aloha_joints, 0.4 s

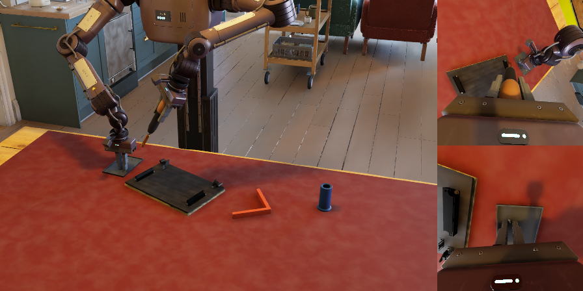R joints 44 31 -88 80 -57 -33 -55, 383 -131 18, 0 0 -100, 4 -100 0, 10. L joints 95 47 -111 108 -46 12 -69, 457 71 295, 1 -50 -87, -66 -65 37, 34. Torso joints 882. Base. Camera 1922 746 1007, -85 -27 -46, -30 95 -1
[1.653, 0.824, -1.940, 1.892, -0.797, 0.204, -1.208, 0.31, 0.765, 0.549, -1.537, 1.395, -0.998, -0.575, -0.953, 0.09, 0.882, 0.000, 0.000, 0.000]

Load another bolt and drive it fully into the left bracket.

[1.654, 0.826, -1.939, 1.893, -0.797, 0.206, -1.209, 0.00, 0.762, 0.543, -1.540, 1.381, -0.989, -0.572, -0.961, 0.00, 0.882, 0.000, 0.000, 0.000]
